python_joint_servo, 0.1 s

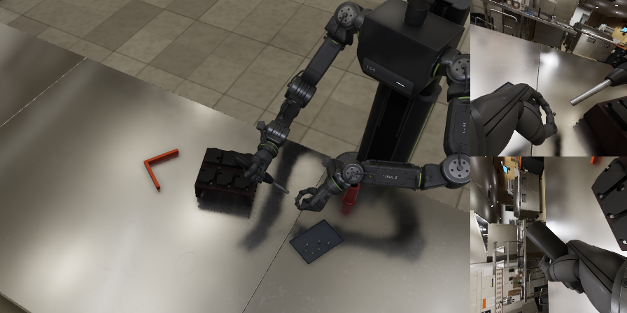R joints 37 7 -27 77 8 -24 148, 728 -45 231, 64 68 34, 70 -35 -62, 0, tips 30 55 86, 16 30 60, 4 28 60, -7 25 56, -18 25 53. L joints 55 34 -77 93 23 -42 128, 613 36 83, 26 -77 -58, -86 -46 23, 0, tips 15 -33 90, 16 -44 91, 5 -37 56, -8 -35 50, -18 -34 46. Torso joints 688. Base. Camera 1361 515 1326, -45 -46 -76, -71 71 0
right.servo_j([0.653, 0.125, -0.469, 1.344, 0.135, -0.414, 2.590])
right.gripper.move(0.000)
right.move_thumb(0.030, 0.055, 0.086)
right.move_index(0.016, 0.030, 0.060)
right.move_middle(0.004, 0.028, 0.060)
right.move_ring(-0.007, 0.025, 0.056)
right.move_little(-0.018, 0.025, 0.053)
left.servo_j([0.969, 0.601, -1.339, 1.628, 0.398, -0.741, 2.241])
left.gripper.move(0.000)
left.move_thumb(0.015, -0.033, 0.090)
left.move_index(0.016, -0.044, 0.091)
left.move_middle(0.005, -0.037, 0.056)
left.move_ring(-0.008, -0.035, 0.050)
left.move_little(-0.018, -0.034, 0.046)
torso.move(0.688)
base.move(0.000, 0.000, 0.000)

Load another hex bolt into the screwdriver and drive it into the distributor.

right.servo_j([0.661, 0.153, -0.498, 1.336, 0.190, -0.368, 2.582])
right.move_thumb(0.029, 0.060, 0.083)
right.move_index(0.018, 0.037, 0.046)
right.move_middle(0.004, 0.037, 0.048)
right.move_ring(-0.009, 0.037, 0.043)
right.move_little(-0.018, 0.034, 0.037)
left.servo_j([0.994, 0.571, -1.337, 1.616, 0.410, -0.776, 2.242])
left.move_thumb(0.016, -0.035, 0.089)
left.move_index(0.016, -0.041, 0.090)
